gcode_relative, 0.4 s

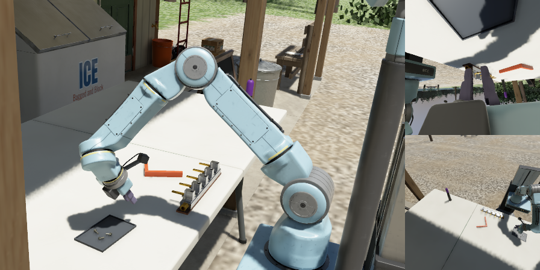R 522 35 84, -24 -50 -83, 94 -34 -6, 14. Base. Camera -12 1024 720, 31 -88 -36, -93 -36 9

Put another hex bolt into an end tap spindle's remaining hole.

G91 G1 X19.4 Y72.6 Z-22.8 A-7.9 B0.6 C-1.4 S14.4
